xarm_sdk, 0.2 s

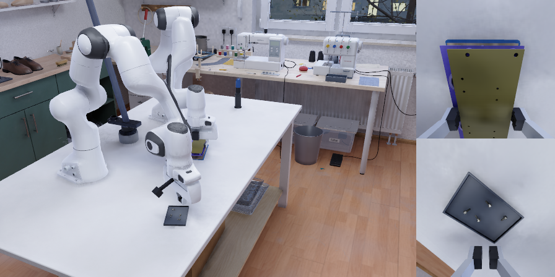R 567 -456 821, -1 0 -100, -87 50 1, 8. L 393 14 801, 0 0 -100, 96 29 0, 63. Camera 1158 -1452 1587, -40 82 -42, 90 42 -2
right.set_servo_cartesian([566.8, -455.7, 821.4, 179.7, 0.0, -119.9])
right.set_gripper_position(89)
left.set_servo_cartesian([393.4, 14.4, 800.5, -179.9, 0.1, 106.8])
left.set_gripper_position(665)

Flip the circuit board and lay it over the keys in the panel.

right.set_servo_cartesian([566.7, -455.7, 821.4, 179.7, 0.0, -119.9])
right.set_gripper_position(98)
left.set_servo_cartesian([393.1, 14.6, 798.7, -180.3, 0.3, 106.8])
left.set_gripper_position(824)
